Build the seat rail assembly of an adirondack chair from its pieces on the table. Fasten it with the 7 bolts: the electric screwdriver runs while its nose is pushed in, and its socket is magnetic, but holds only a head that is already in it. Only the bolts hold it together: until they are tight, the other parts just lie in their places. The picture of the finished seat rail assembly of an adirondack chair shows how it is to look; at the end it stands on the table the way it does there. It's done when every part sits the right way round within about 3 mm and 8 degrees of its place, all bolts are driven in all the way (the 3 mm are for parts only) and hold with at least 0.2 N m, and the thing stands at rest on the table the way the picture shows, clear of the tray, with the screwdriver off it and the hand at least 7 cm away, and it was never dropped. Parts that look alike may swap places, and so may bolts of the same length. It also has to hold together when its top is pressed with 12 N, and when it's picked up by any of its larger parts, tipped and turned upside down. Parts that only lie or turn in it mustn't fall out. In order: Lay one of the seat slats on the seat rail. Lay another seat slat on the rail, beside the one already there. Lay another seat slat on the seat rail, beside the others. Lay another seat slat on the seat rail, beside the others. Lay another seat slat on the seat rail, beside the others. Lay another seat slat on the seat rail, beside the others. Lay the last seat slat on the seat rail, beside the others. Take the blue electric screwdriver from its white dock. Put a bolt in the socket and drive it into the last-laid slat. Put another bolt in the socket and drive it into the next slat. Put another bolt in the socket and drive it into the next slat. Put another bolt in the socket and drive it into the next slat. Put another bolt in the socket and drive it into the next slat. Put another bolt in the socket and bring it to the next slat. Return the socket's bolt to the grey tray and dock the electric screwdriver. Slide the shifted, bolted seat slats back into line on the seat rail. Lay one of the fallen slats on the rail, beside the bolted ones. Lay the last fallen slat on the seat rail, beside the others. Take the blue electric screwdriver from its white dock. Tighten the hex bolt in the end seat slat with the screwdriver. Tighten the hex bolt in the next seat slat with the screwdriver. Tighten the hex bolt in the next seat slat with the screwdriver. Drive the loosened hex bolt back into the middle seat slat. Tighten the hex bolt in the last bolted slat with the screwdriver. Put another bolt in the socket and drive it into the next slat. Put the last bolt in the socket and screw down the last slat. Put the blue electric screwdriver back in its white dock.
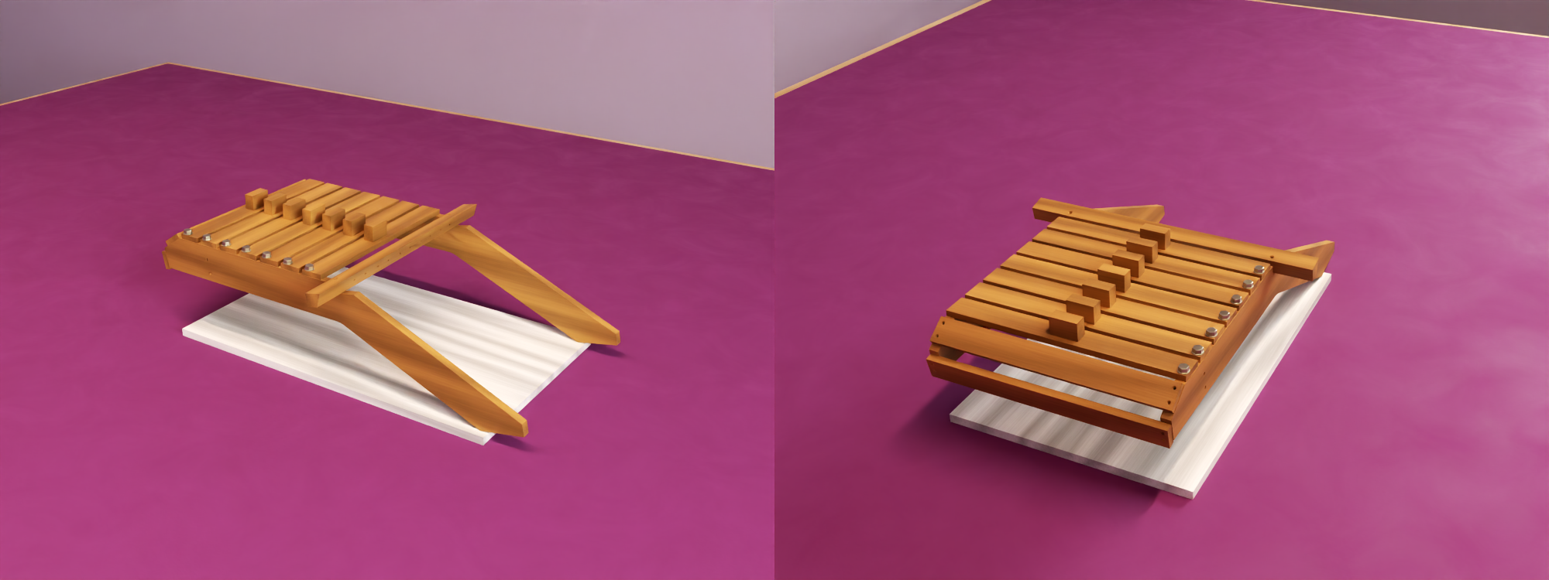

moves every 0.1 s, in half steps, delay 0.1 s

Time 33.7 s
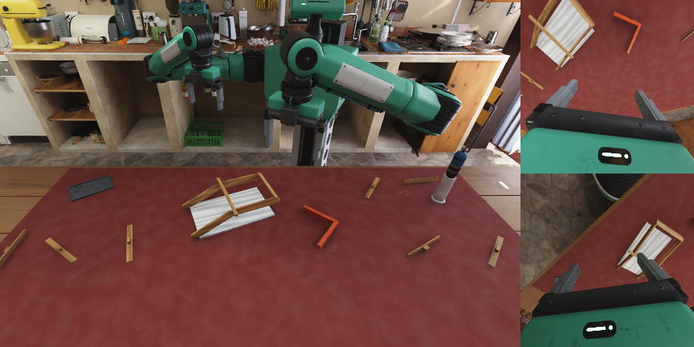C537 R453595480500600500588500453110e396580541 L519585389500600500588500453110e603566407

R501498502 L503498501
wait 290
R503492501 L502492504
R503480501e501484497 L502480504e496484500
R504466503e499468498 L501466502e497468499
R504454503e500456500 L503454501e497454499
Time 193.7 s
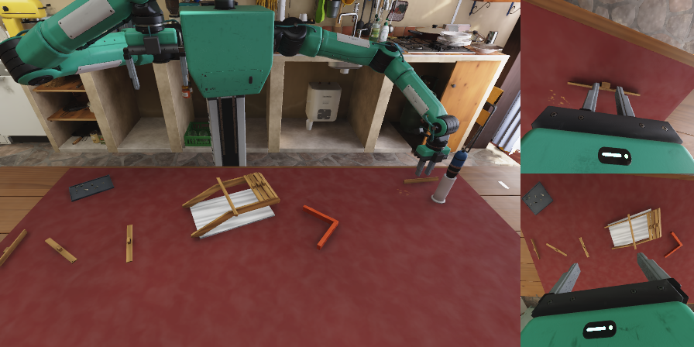C537 R436560427500600500597500525110e353546433 L666667476500600500599500515032e627570550

L495518504
L497510495
L498502487
L499496485
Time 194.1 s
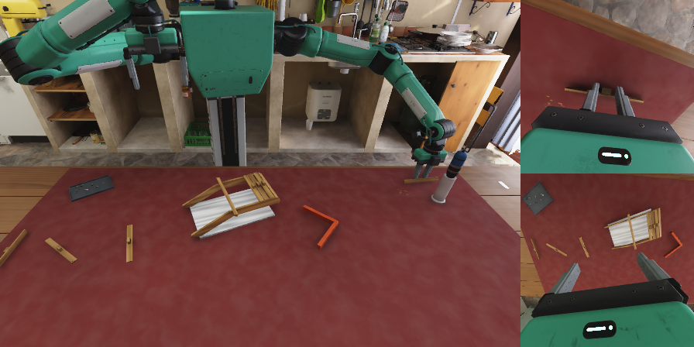C537 R436560427500600500597500525110e353546433 L666670475500600500599500515032e627572549

L501494484
L500494482
L499494480
L499496485
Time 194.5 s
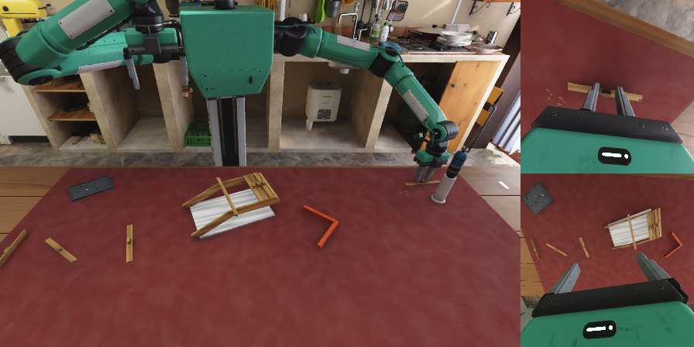C537 R436560427500600500597500525110e353546433 L666670471500600500599500515032e627573546

L499498489
L499498494
hold
L498496501
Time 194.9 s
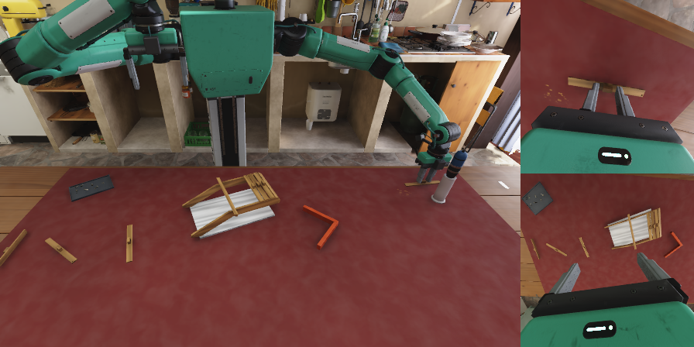C537 R436560427500600500597500525110e353546433 L667670469500600500599500515032e626574544

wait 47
L498500501
L498504501500500500487
L498506501
L499506503
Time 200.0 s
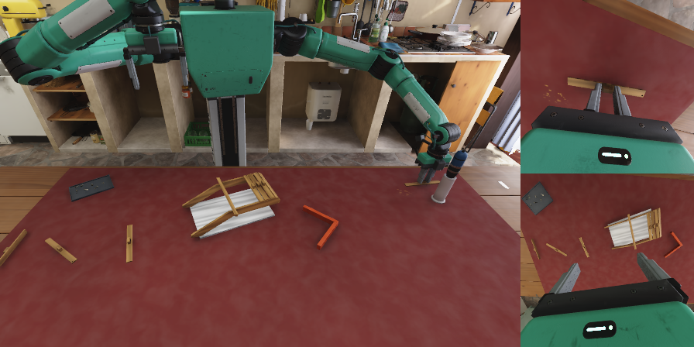C537 R436560427500600500597500525110e353546433 L667671469500600500599500515019e626575543

hold
hold
L497496499499500498489
hold
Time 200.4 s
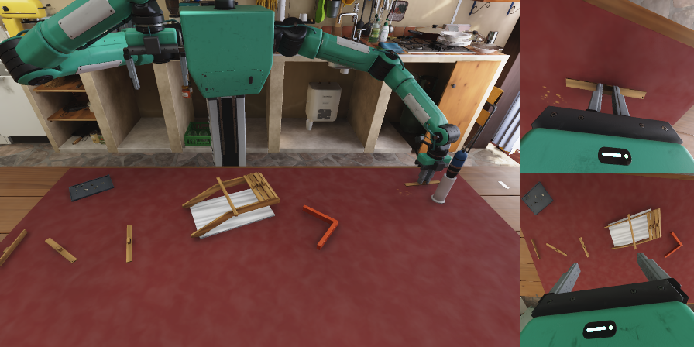C537 R436560427500600500597500525110e353546433 L667672469500600500599500515017e626575543

hold
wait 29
L498492501
L498484501
L496474502500504500500
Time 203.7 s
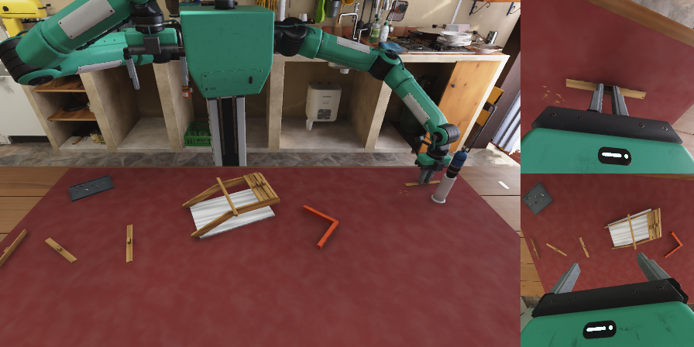C537 R436560427500600500597500525110e353546433 L667671469500600500599500515017e626575544

L489466501500510500500
L471462500500520500500
L452464501500530500500
L435470503500544500500
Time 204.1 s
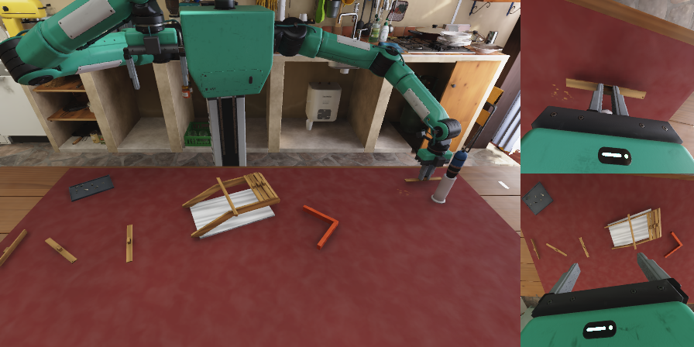C537 R436560427500600500597500525110e353546433 L663664469501600500600499505017e627570548

L419478502501556502500
L410482501501562502500
L408484502500564500500
L403484502500566500500
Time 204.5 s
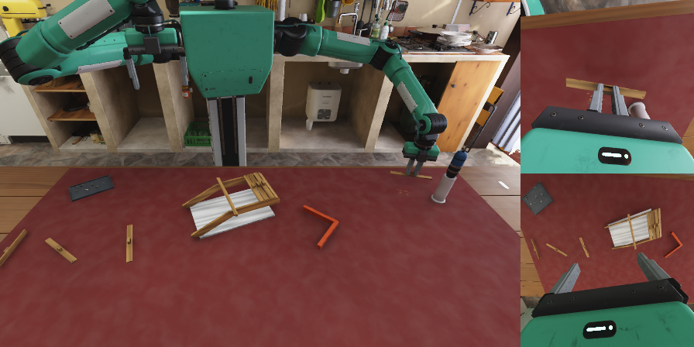C537 R436560427500600500597500525110e353546433 L646660469501600500593499464017e628566554

L403486502501566502500
L402486503501566502500
L403488502501564502500e503494496
L402488500500566500500
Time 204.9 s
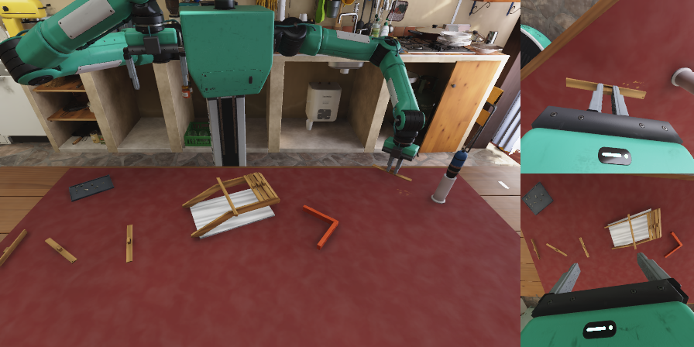C537 R436560427500600500597500525110e353546433 L626658469500600500565500424017e628565555

L404484500500566500500
L405484501501566502500
L407488500501566502500
L405490501500566500500
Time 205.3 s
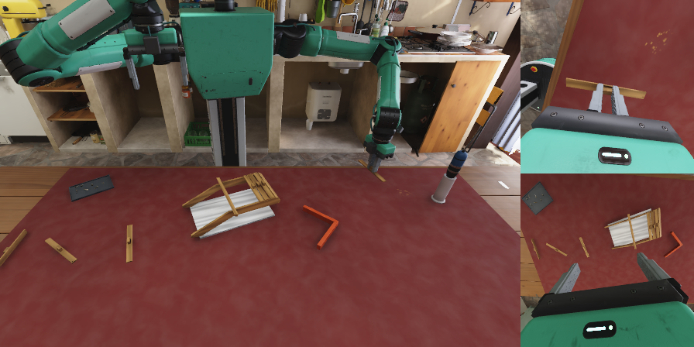C537 R436560427500600500597500525110e353547433 L606655469500600500522500402017e628566553

L405492501500564500500
L404490500498564501500
L401488497500566500500
L403486491500566500500
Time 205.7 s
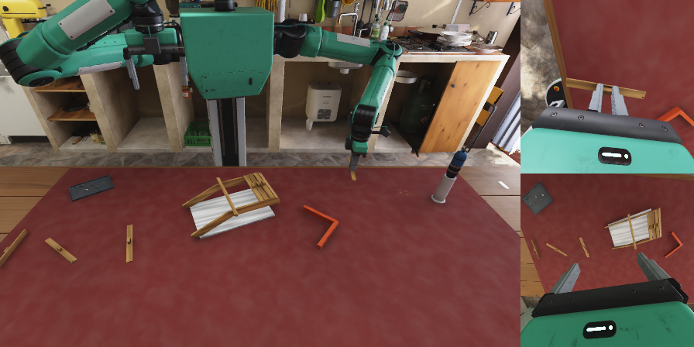C537 R436560427500600500597500525110e353547433 L586653469500600499474499403017e628570546

L405484483500566500500
L407484478501566502500
L408488475501566502500e481528420
L408488471500566500500
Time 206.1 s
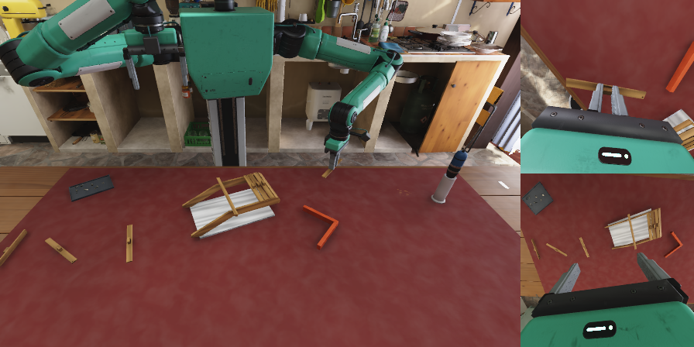C537 R436560427500600500597500525110e353547433 L566650465500600500432500427017e625577532

L408484466498564501500
L408486466498564501500
L408490466500566500500
L411490463500566500500
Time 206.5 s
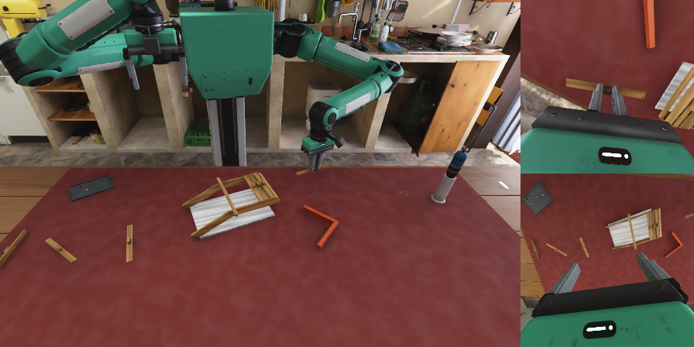C537 R436560427500600500597500525110e353546433 L546648458500600499405500467017e618582513

L415488461500566500500e451508408
L413486462498566501500
L409484464498566501500
L412486465500566500500
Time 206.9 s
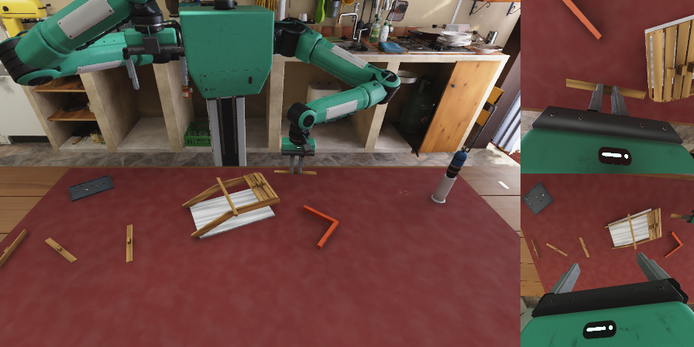C537 R436560427500600500597500525110e353546433 L528646450500600499401500516017e607584494

L416484465500564500500
L416484465500564500500
L413484467498566501500
L414486468499564503500
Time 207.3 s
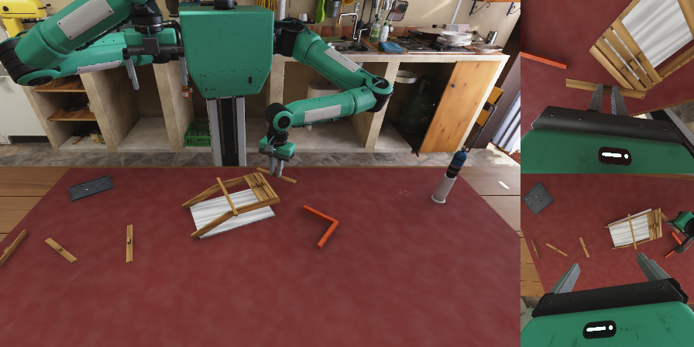C537 R436560427500600500597500525110e353546433 L509643442500600500420500560017e592583477

L422490471501560502500
L432502475500550500500e438490450
L447514481498538501500
L466524490498524501500
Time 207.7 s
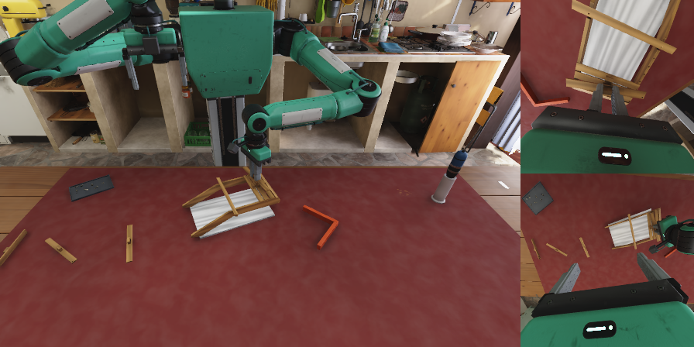C537 R435560427500600500597500525110e353546433 L493643436500600500451500587017e580582467

L483530497498512501500
L496526500498504501500
L498514501
L501508502
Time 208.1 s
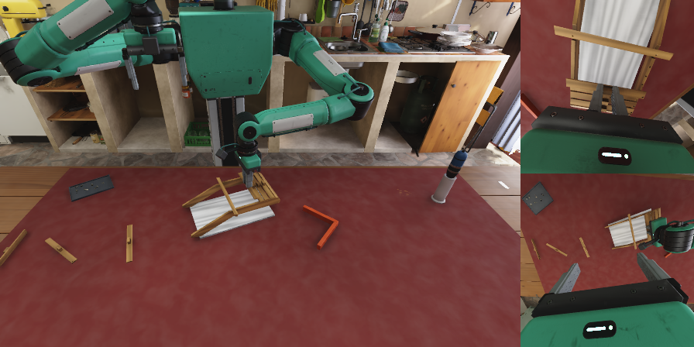C537 R436560427500600500597500525110e353546433 L490648434499600499458501591017e577584466

L501506502500500500500
L504506503
hold
hold
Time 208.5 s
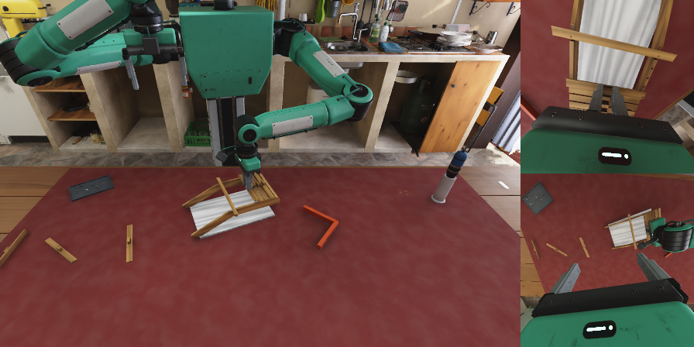C537 R435560427500600500597500525110e353546433 L490650434500600499458501591017e577585466

L502498504
hold
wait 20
L501502502
L500506504
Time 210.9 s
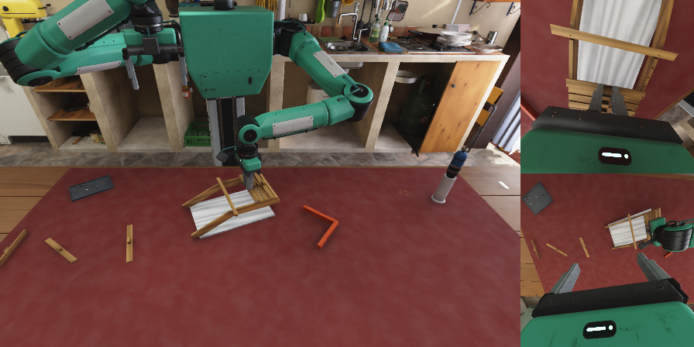C537 R435560427500600500597500525110e353546433 L490650434499600499458501591017e577585467

L500508504503500501500
L502508504
L501506502
L501504502
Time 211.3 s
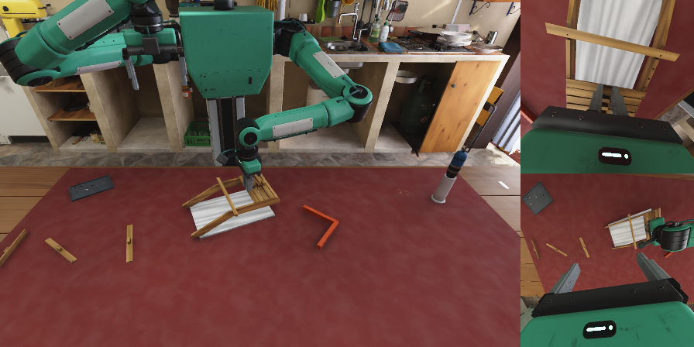C537 R435560427500600500597500525110e353546433 L490652435499600500458499591017e577586467

L501502502
L501502502
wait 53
L501502502
hold
hold
hold
hold
hold
hold
hold
hold
hold
hold
hold
hold
hold
hold
hold
hold
hold
hold
hold
hold
hold
hold
hold
hold
hold
hold
hold
hold
hold
hold
hold
hold
hold
hold
hold
hold
hold
hold
hold
hold
hold
hold
hold
hold
hold
hold
R501502502500502500492 L501502502500500500515
R497512499500506500500e492500506
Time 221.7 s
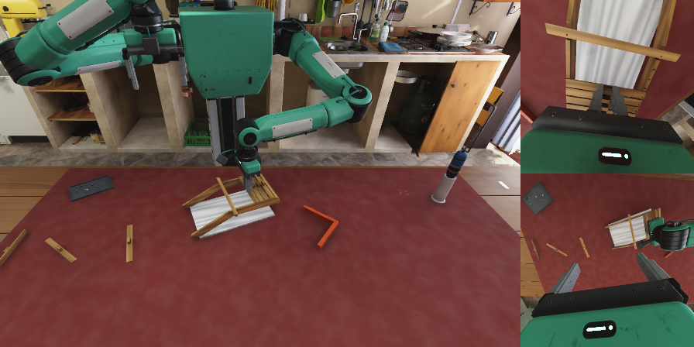C537 R435560427500600500597500525110e353546433 L490652435499600500458500591017e576586467

R492526493500510500488e480496514
R485542483500518500500e467490525
R478560477500528500492e458486533
R469576473500536500500e454496538
